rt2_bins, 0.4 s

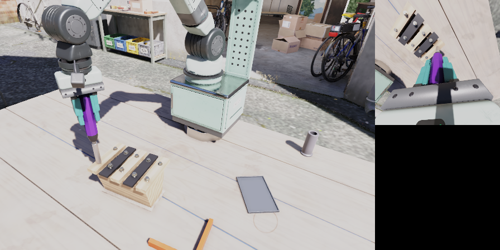R 507 -82 279, 0 1 -100, 92 -40 0, 28. Camera 817 419 596, -72 -45 -53, -55 84 2

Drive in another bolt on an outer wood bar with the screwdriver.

0 128 128 127 128 128 128 205
